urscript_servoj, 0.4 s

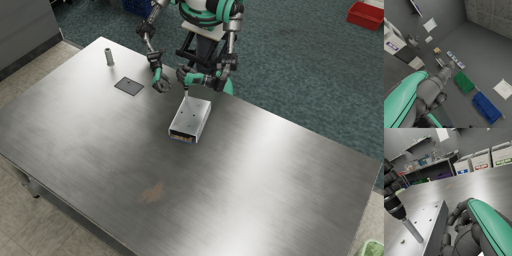R joints 60 10 -54 80 41 -32 66, 623 172 115, 1 86 -50, 99 6 12, 7, tips 17 31 106, 18 63 108, 7 44 74, -10 40 66, -21 39 60. L joints 46 17 14 79 106 -81 19, 592 210 277, -23 -96 12, -96 21 -19, 0, tips 67 -94 80, 22 -40 74, 5 -39 73, -11 -36 71, -27 -38 71. Torso joints 171. Base. Camera 1613 971 1349, -53 -35 -77, -55 83 -1
servoj([1.0433, 0.1718, -0.9363, 1.4019, 0.7237, -0.5661, 1.1567]) # right
rq_move(237) # right
set_thumb([0.017, 0.031, 0.106]) # right
set_index([0.018, 0.063, 0.108]) # right
set_middle([0.007, 0.044, 0.074]) # right
set_ring([-0.010, 0.040, 0.066]) # right
set_little([-0.021, 0.039, 0.060]) # right
servoj([0.8041, 0.2999, 0.2519, 1.3733, 1.8429, -1.4100, 0.3384]) # left
rq_move(255) # left
set_thumb([0.067, -0.094, 0.080]) # left
set_index([0.022, -0.040, 0.074]) # left
set_middle([0.005, -0.039, 0.073]) # left
set_ring([-0.011, -0.036, 0.071]) # left
set_little([-0.027, -0.038, 0.071]) # left
set_torso([0.171])
set_base([0.000, 0.000, 0.0000])

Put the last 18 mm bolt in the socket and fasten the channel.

servoj([1.0414, 0.1738, -0.9352, 1.4076, 0.7207, -0.5671, 1.1589]) # right
rq_move(236) # right
set_index([0.018, 0.062, 0.108]) # right
set_little([-0.021, 0.039, 0.059]) # right
servoj([0.8262, 0.3058, 0.2484, 1.3881, 1.8406, -1.4018, 0.3776]) # left
set_thumb([0.064, -0.096, 0.080]) # left
set_index([0.022, -0.041, 0.071]) # left
set_middle([0.005, -0.040, 0.068]) # left
set_ring([-0.011, -0.037, 0.066]) # left
set_little([-0.027, -0.039, 0.069]) # left
